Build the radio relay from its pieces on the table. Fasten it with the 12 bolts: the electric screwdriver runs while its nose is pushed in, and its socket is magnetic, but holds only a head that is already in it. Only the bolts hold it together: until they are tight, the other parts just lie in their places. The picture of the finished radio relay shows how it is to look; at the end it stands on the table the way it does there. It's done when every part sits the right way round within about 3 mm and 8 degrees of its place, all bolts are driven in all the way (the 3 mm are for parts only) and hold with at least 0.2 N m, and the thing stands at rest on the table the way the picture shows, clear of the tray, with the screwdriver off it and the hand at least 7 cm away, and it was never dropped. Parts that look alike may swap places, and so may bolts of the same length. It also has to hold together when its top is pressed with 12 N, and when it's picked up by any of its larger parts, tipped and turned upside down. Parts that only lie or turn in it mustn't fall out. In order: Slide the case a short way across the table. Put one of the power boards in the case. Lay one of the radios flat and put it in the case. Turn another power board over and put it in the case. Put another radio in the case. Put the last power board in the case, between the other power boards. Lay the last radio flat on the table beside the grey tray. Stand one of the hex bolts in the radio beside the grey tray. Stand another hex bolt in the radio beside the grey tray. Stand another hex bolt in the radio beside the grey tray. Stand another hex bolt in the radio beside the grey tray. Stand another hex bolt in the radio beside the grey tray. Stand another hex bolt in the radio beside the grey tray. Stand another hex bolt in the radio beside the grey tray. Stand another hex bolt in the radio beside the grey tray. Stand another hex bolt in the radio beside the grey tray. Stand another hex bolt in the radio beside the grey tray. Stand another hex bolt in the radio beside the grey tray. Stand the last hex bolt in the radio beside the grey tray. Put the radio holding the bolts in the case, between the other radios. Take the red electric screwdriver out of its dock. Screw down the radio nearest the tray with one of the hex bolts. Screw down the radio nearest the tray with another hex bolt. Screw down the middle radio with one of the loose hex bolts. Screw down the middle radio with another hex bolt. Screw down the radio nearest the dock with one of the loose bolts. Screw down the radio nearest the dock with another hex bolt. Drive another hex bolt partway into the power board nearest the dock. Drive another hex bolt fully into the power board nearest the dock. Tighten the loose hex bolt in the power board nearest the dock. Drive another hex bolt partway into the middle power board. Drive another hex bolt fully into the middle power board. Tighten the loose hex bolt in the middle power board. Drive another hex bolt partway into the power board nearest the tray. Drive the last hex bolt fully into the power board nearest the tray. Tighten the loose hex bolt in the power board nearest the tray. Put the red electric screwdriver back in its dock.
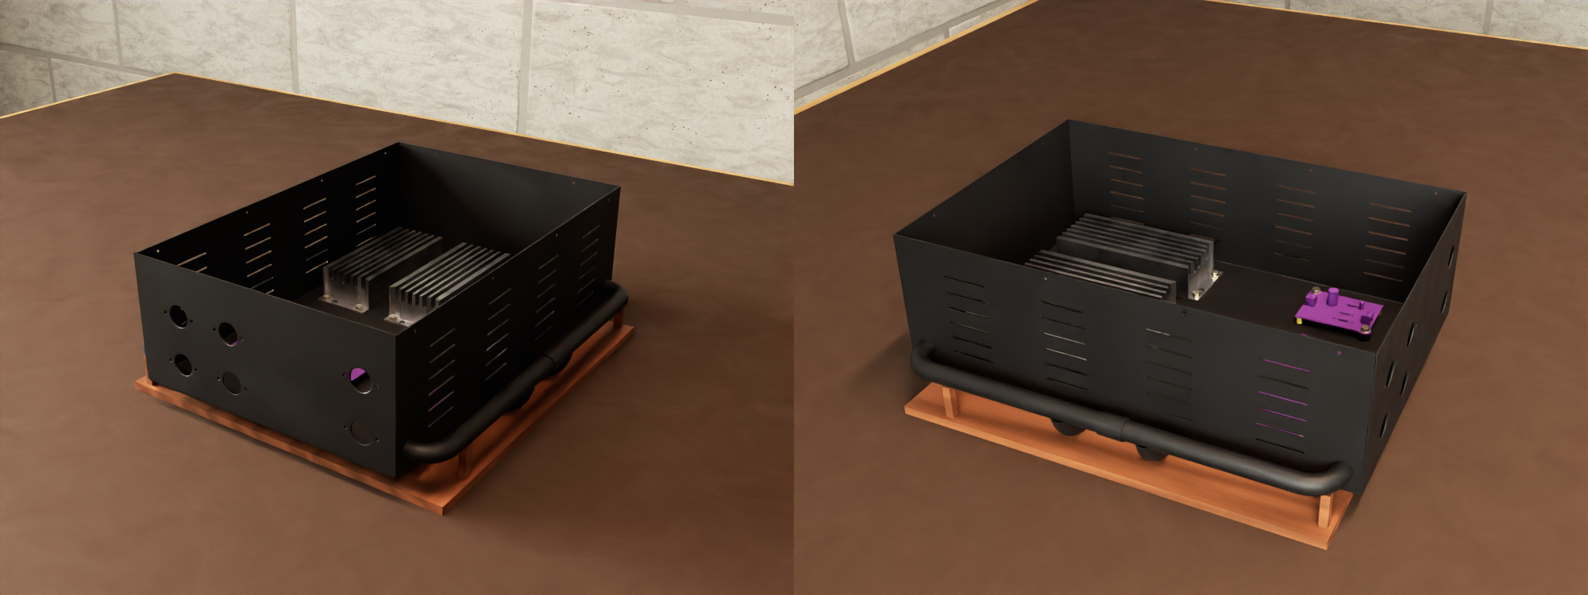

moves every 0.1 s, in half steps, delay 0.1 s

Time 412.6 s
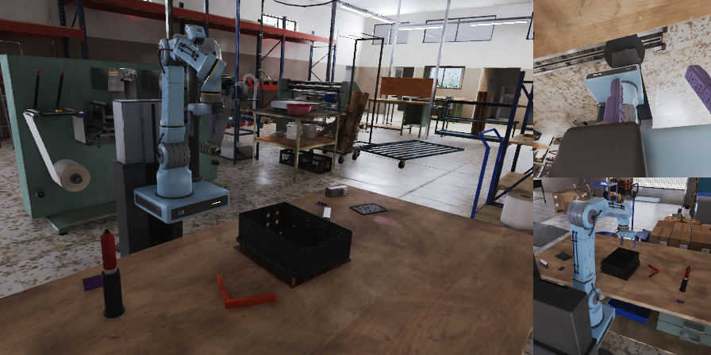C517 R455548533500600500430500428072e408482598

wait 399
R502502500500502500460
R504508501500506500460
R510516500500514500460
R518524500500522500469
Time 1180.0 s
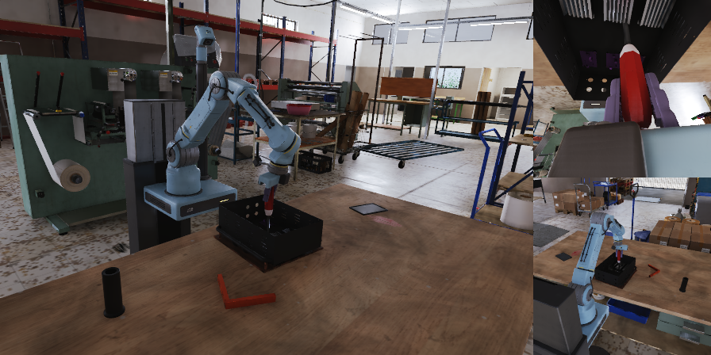C517 R506599520482598511449500414027e463510564

R500448500
R500452500
R500466500
R505480497
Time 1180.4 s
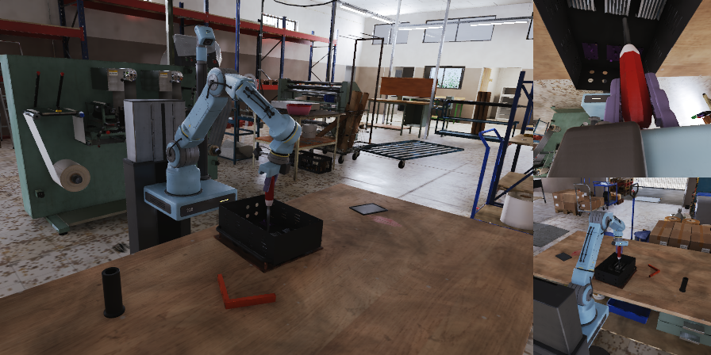C517 R506590521482598511449500414027e461507566

R511488494
R523490488
R538488481
R545486478
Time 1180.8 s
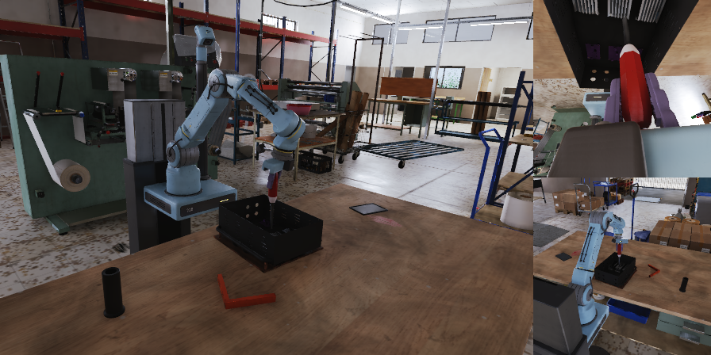C517 R510587519482598511449500414027e462508566

R547486477
R536488481
R525492489
R513494495
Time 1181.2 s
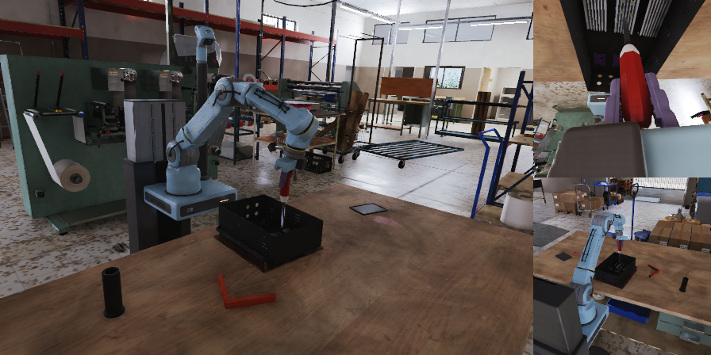C517 R519584514482598511449500414027e468515562

hold
hold
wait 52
R500502500
R500508502
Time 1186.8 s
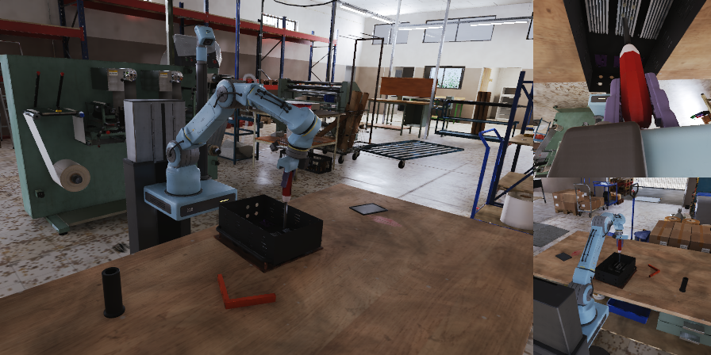C517 R520584514482598511449500414027e469517561

R497518504
R497528505
R497530504
R500526502
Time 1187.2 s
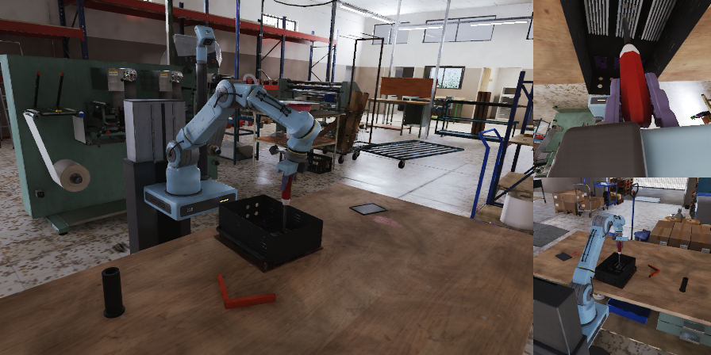C517 R519588514482598511449500414027e469517561

R500518502
R500514502
R502510500
R502512500
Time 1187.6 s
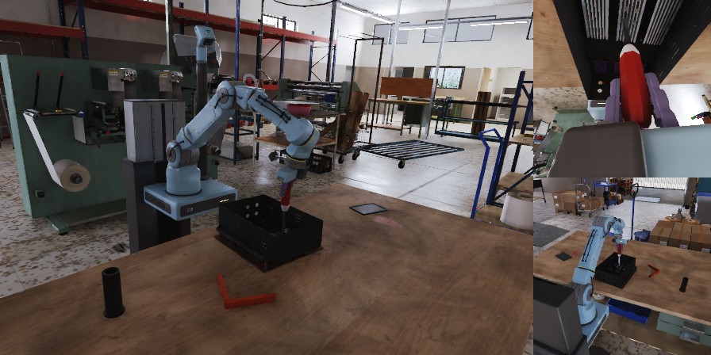C517 R519592515482598511449500414027e470518561

hold
R500508500
hold
hold
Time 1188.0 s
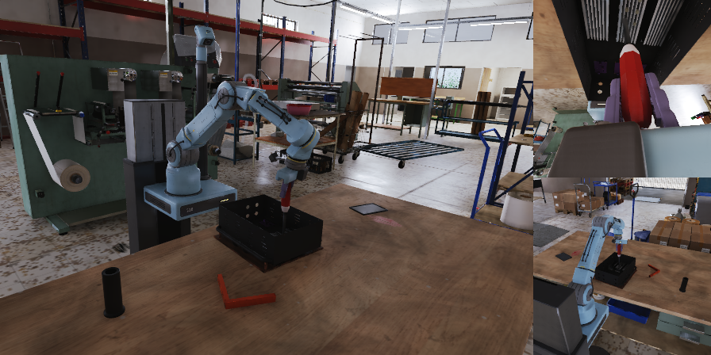C517 R520593515482598510449500414027e470518561

hold
hold
hold
hold
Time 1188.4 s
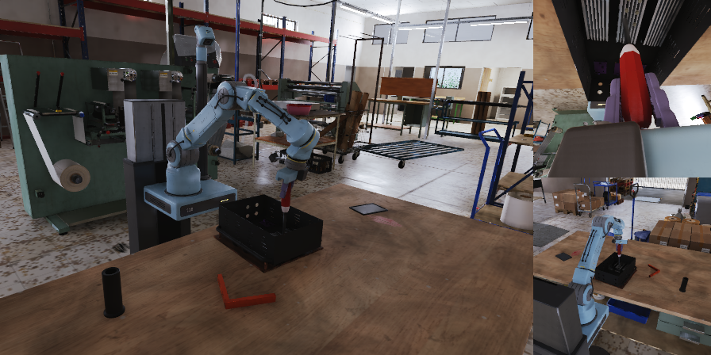C517 R520593515482598510449500414027e470518561

hold
hold
hold
hold
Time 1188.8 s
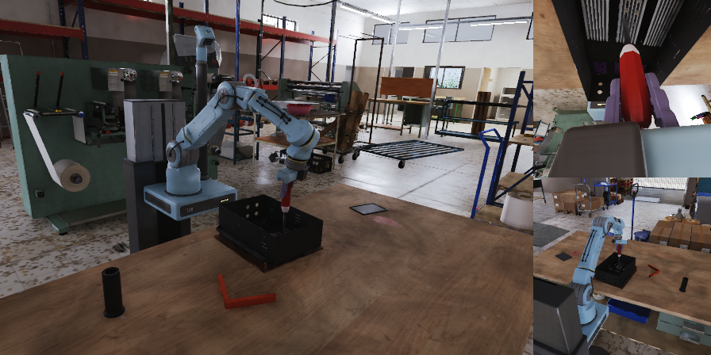C517 R520593515482598510449500414027e470518561

hold
hold
R500502500
R500492500
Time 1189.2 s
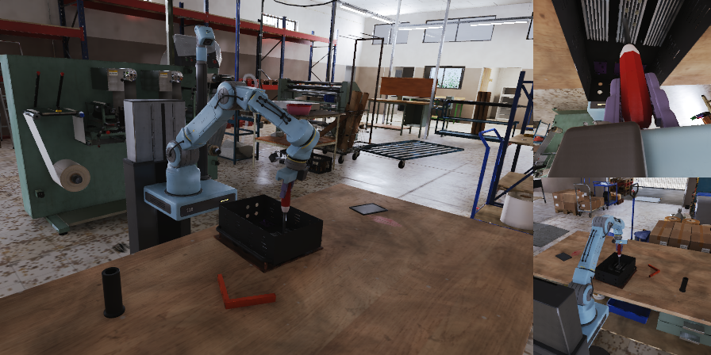C517 R520593515482598510449500414027e470518561

R500482500
R500474500
R498472502
R490484500
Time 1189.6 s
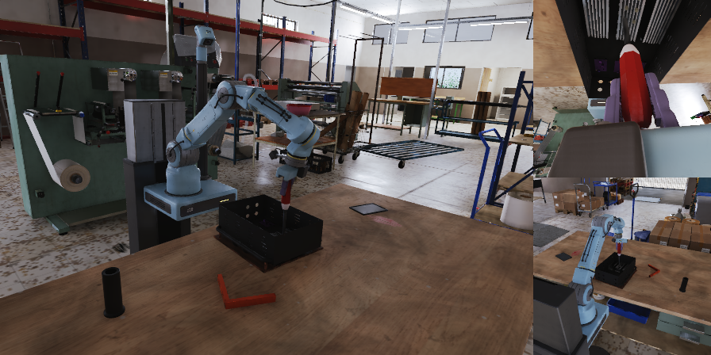C517 R520590515482598511449500414027e470517561

R476494499
R455496501
R441496500
R433498499
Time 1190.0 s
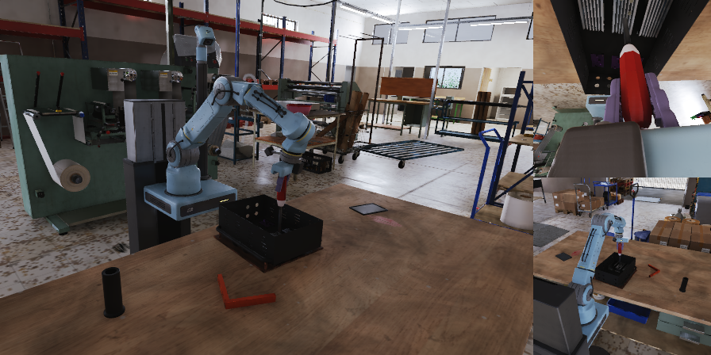C517 R514588515482598511449500414027e466513562

R439500498
R455498501
R473498501
hold
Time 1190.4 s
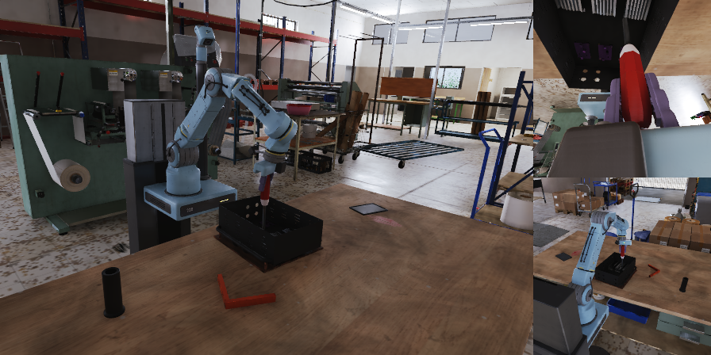C517 R502588515482598511449500414027e458507564

R496498499
hold
hold
hold
hold
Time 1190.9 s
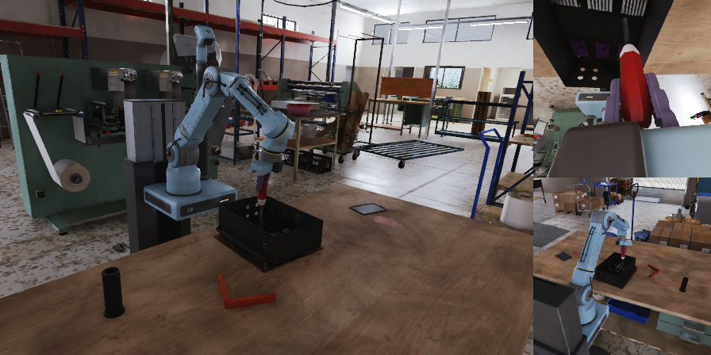C517 R500588515482598511449500414027e457506564

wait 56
R500500500
R500506500
R500516502
R498526502
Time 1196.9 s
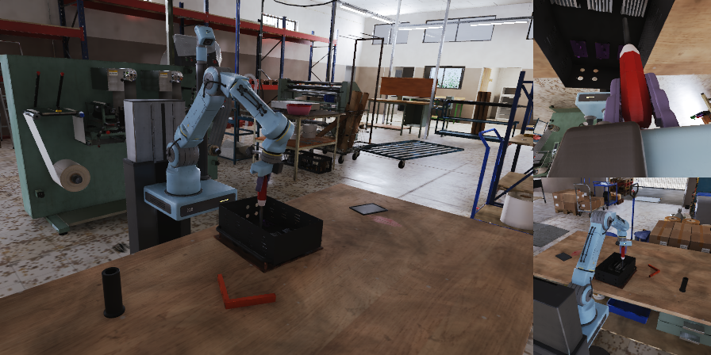C517 R500589515482598511449500414027e458506564

R498532502
R500528500
R502520498
R500512500
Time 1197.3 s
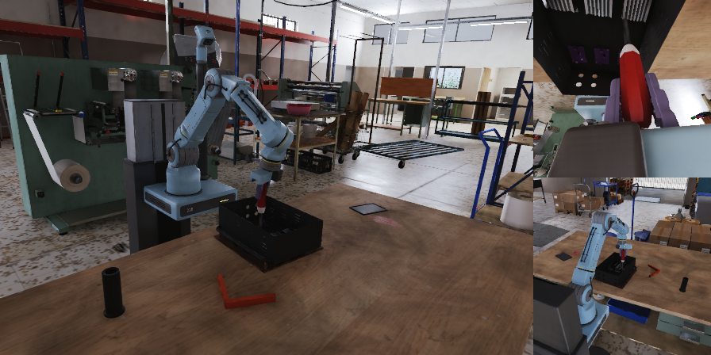C517 R500595515482598511449500414027e459508563

R500508500
R500504500
R500502500
R500500500
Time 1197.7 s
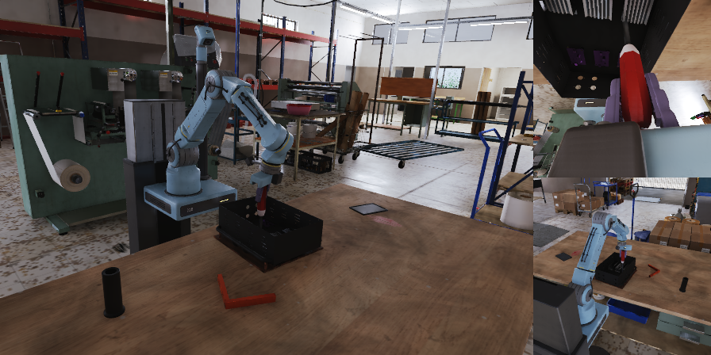C517 R500597515482598511449500414027e460509562

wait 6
R500500500
R500502500
R500504500
R500506500
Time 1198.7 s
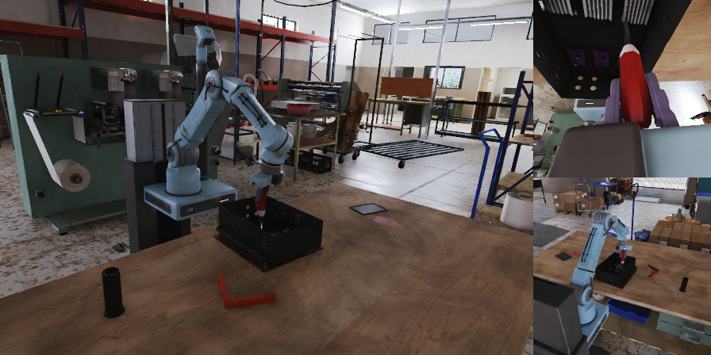C517 R500598515482598511449500414027e460509562

R500508500
R502510500
R502510500
R500510500
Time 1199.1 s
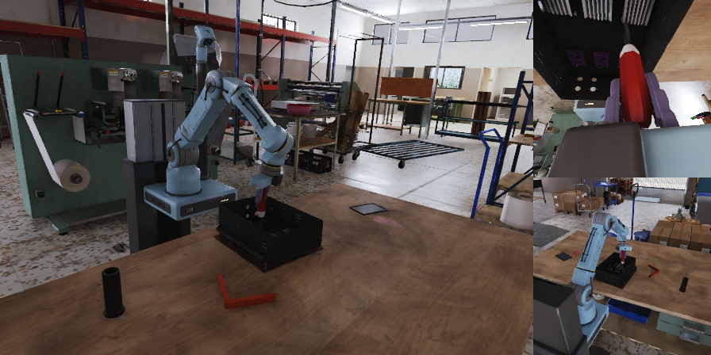C517 R500599515482598511449500414027e460509562

R500510500
hold
hold
hold
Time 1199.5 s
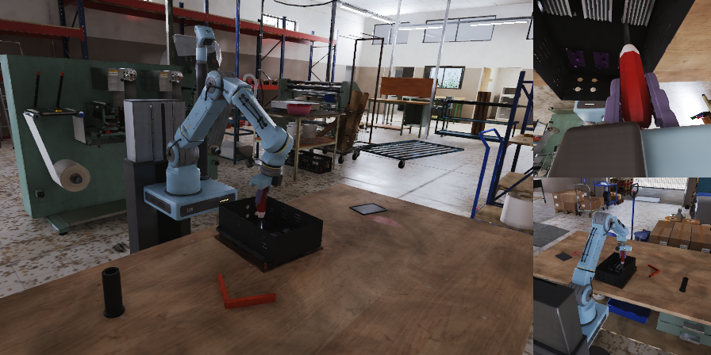C517 R500599515482598511449500414027e460510562

hold
hold
R500510500
hold
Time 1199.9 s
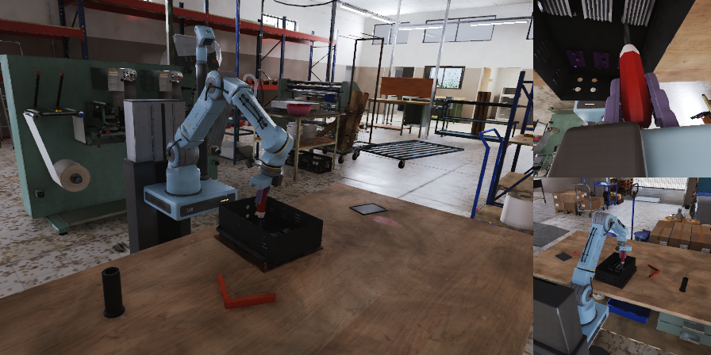C517 R500599515482598511449500414027e460510562

hold
hold
hold
hold
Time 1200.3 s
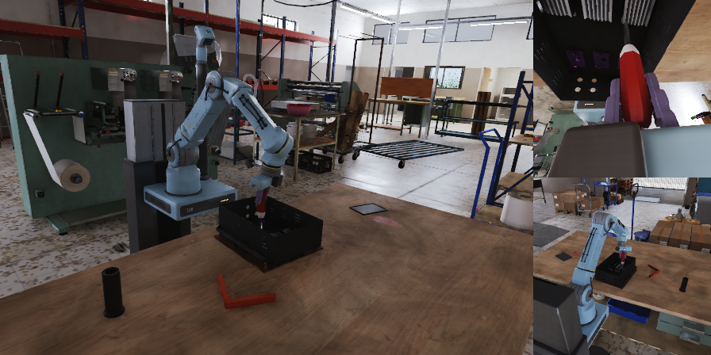C517 R500599515482598511449500414027e460510562

hold
hold
hold
hold
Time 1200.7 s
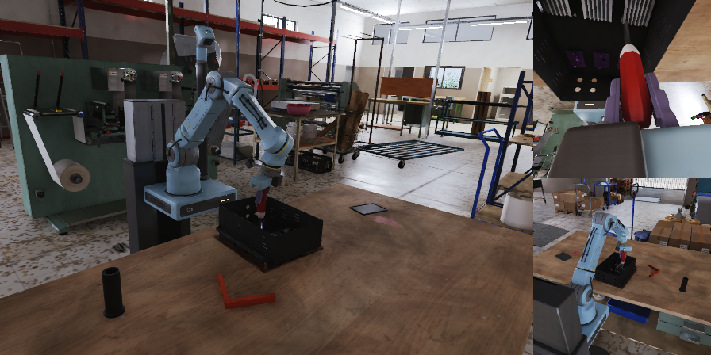C517 R500599515482598511449500414027e460510562

R500510500
hold
hold
hold
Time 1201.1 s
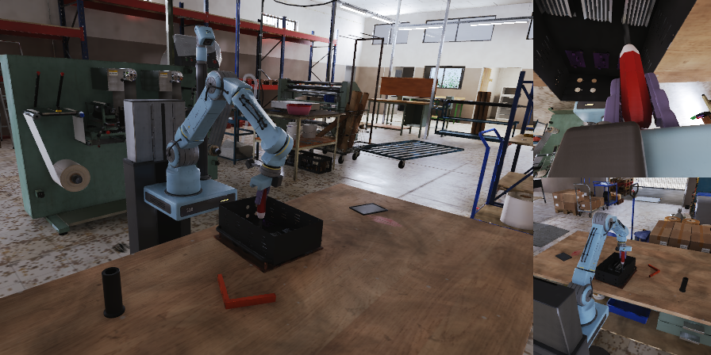C517 R500600515482598511449500414027e460510561

hold
hold
hold
hold
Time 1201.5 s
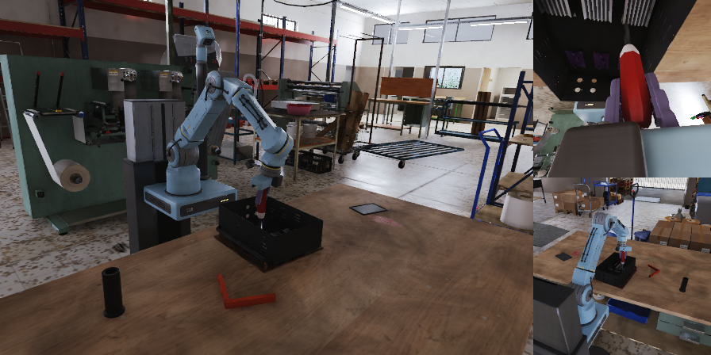C517 R500600515482598511449500414027e460510561

hold
hold
hold
hold
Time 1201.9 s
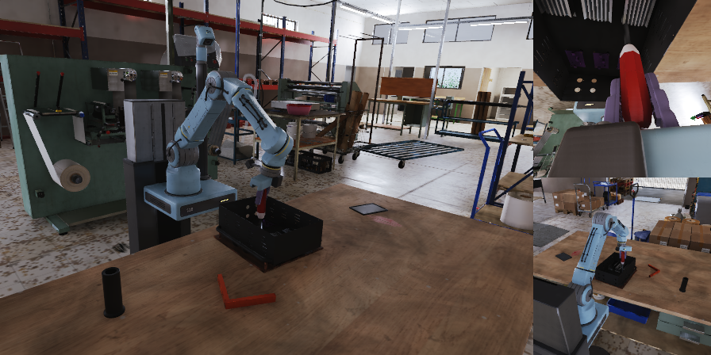C517 R500600515482598511450500414027e460510561

hold
hold
R500510500
hold
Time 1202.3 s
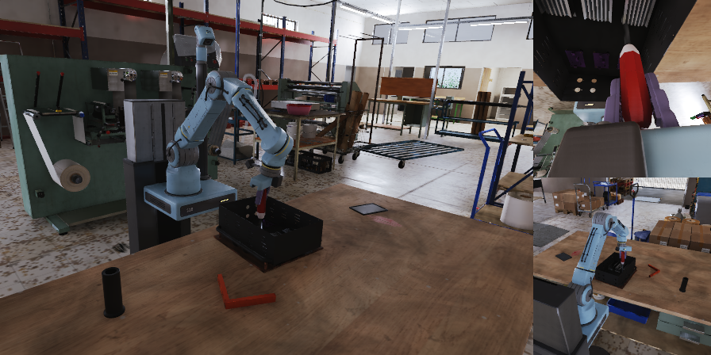C517 R500600515482598511449500414027e460510561

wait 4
R500506500
R500504500
R500502500
R500500500
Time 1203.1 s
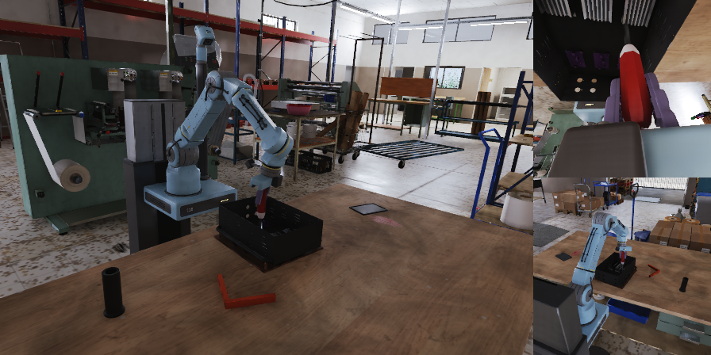C517 R500600515482598511449500414027e460510561

R500500500
hold
R500502500
hold
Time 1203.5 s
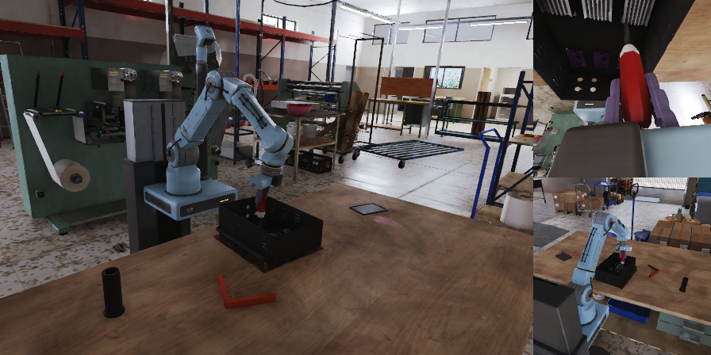C517 R500599515482598511449500414027e460509562

hold
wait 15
R500498500
R500488498
R500472500
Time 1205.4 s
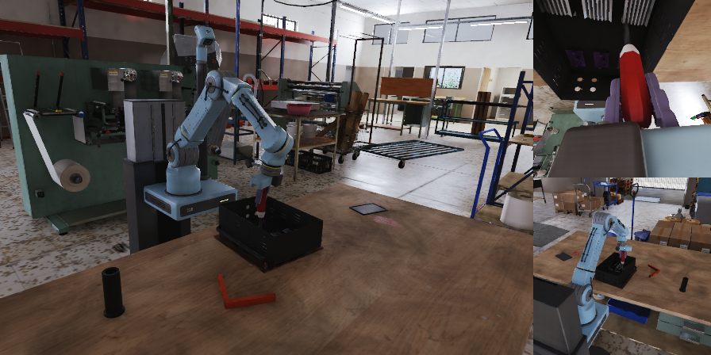C517 R500599515482598511449500414027e460509562

R500452502
R500452502
R502464500
R507478497
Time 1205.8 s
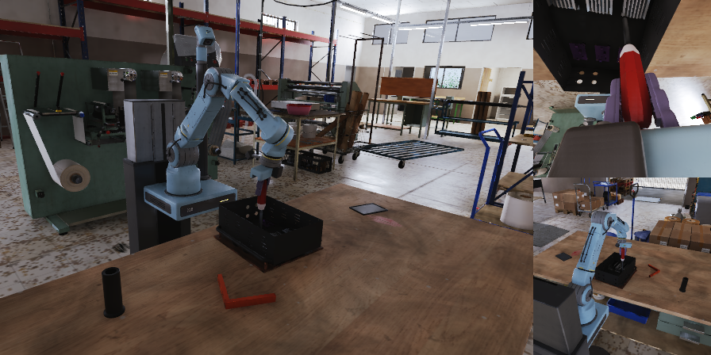C517 R500591515482598511449500414027e458507564

R511486496
R522490492
R539488489
R552486486
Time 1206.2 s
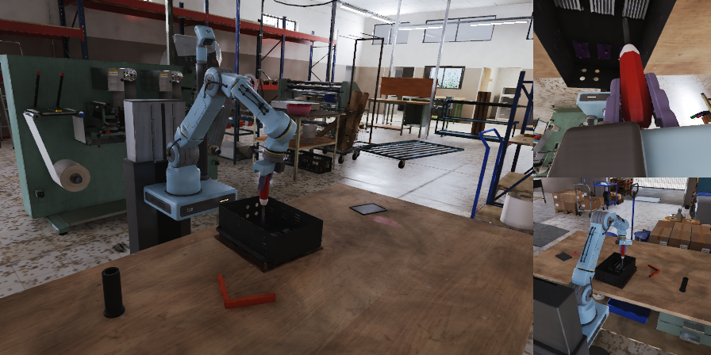C517 R502587514482598511449500414027e459507564

R556486487
R547486487
R532490492
R517494497
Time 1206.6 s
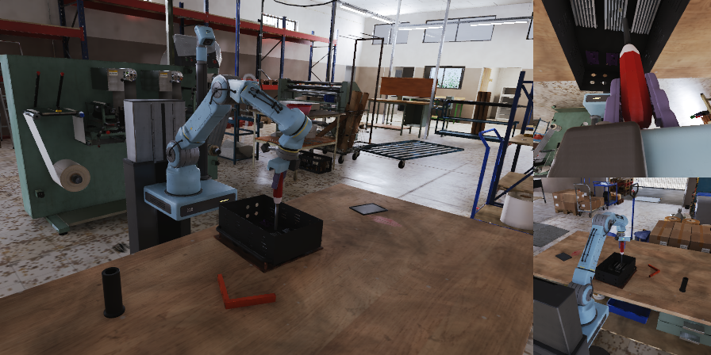C517 R514584512482598511449500414027e466514561

hold
R502498498
hold
hold
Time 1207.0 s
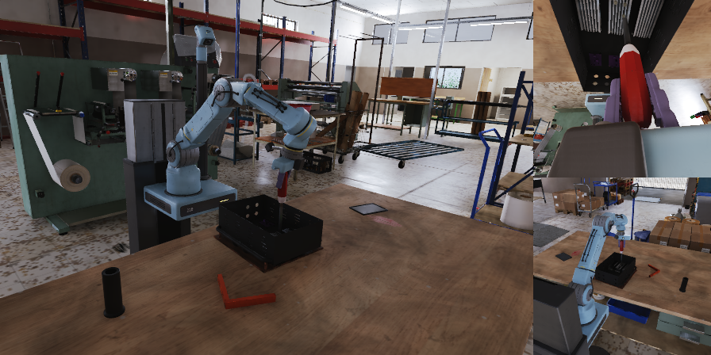C517 R516584511482598511449500414027e467516560

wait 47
R500502502
R497508504
R497516505
R495526505
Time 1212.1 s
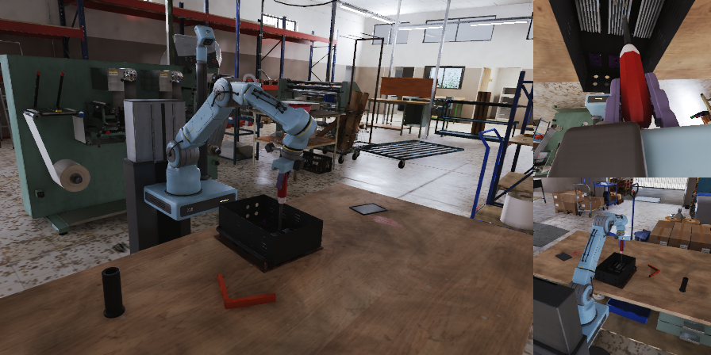C517 R516585511482598511449500414027e467516560

R495530505
R497526504
R500520502
R500514500
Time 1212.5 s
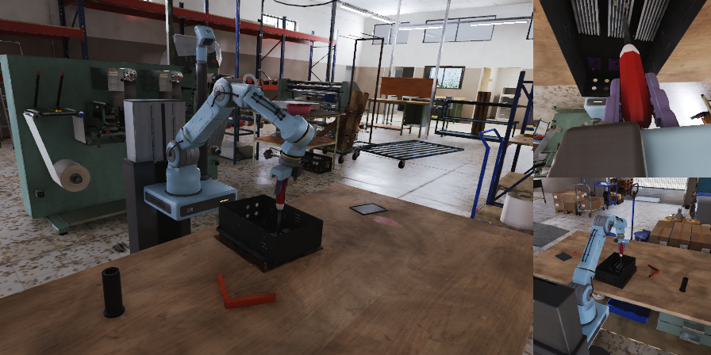C517 R515591512482598511449500414027e467516560

R500512500
R500512500
R500512500
hold
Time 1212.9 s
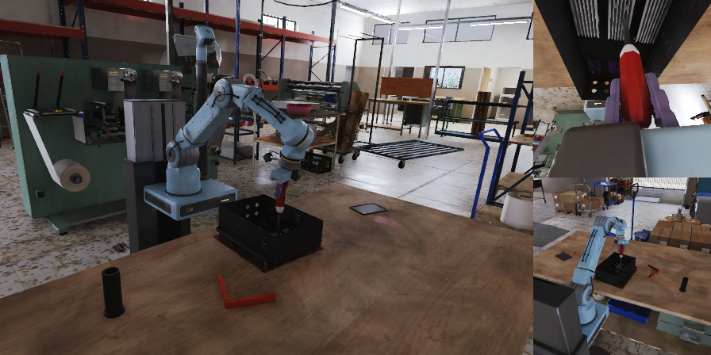C517 R515593512482598511449500414027e468516560

hold
hold
hold
hold
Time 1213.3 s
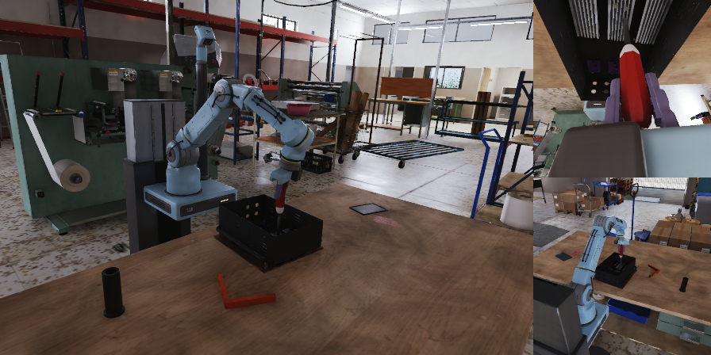C517 R515593512482598510449500414027e468516560

hold
hold
hold
hold
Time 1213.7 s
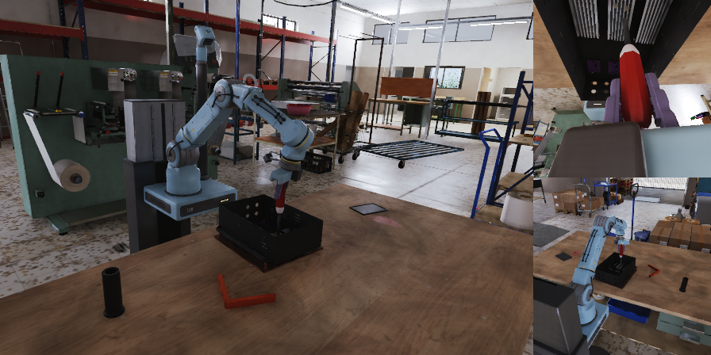C517 R515593512482598510449500414027e468516560

hold
hold
hold
hold
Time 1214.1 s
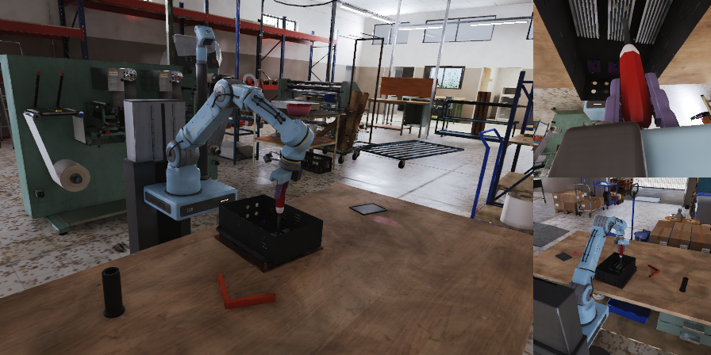C517 R515593512482598510449500414027e468516560

R500502500
R500492500
R500482500
R500472500
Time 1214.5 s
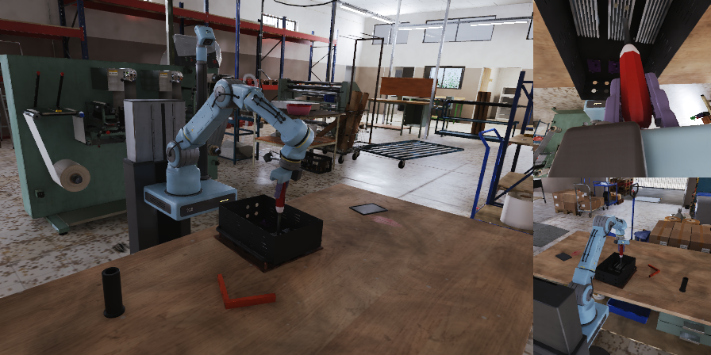C517 R515593513482598511449500414027e468516560

R496472499
R486486497
R470496496
R448498496
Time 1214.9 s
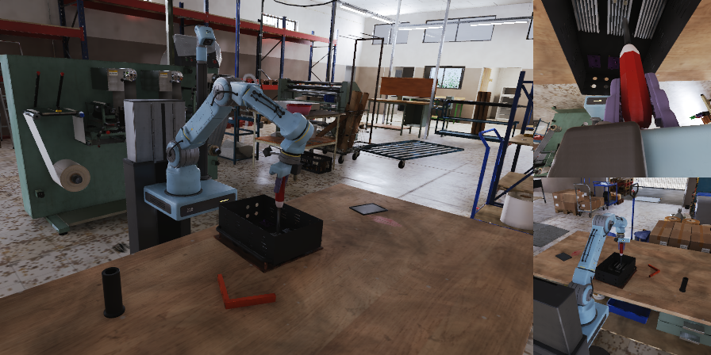C517 R514588512482598511449500414027e466515561

R432498495
R424500493
R432500493
R452498495
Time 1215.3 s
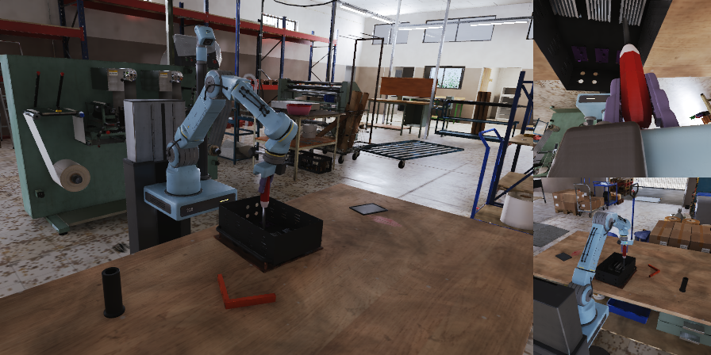C517 R500588511482598511449500414027e458508562

R472500498
R490500500
hold
hold
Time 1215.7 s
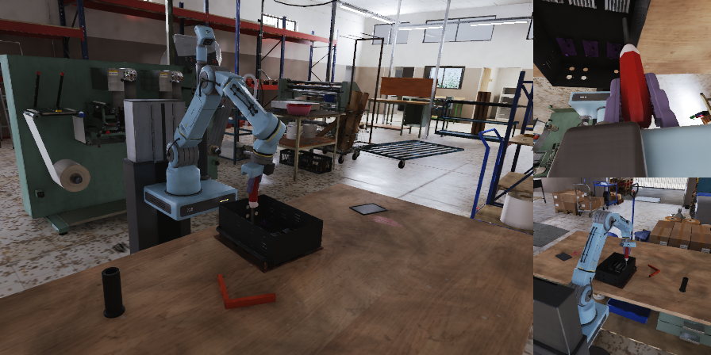C517 R493589510482598511449500414027e454506562

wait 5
R500498500
hold
hold
hold
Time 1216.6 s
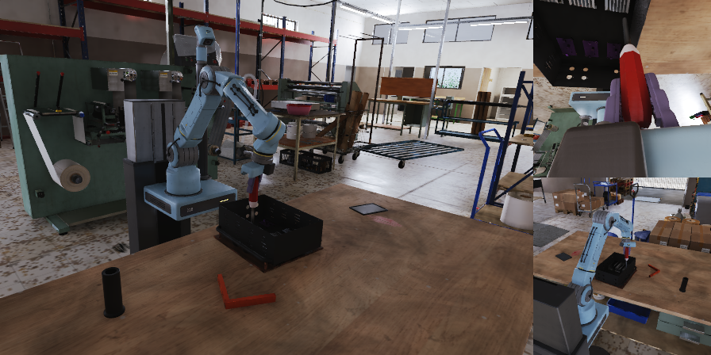C517 R493588510482598511449500414027e454506562

hold
hold
hold
hold
hold
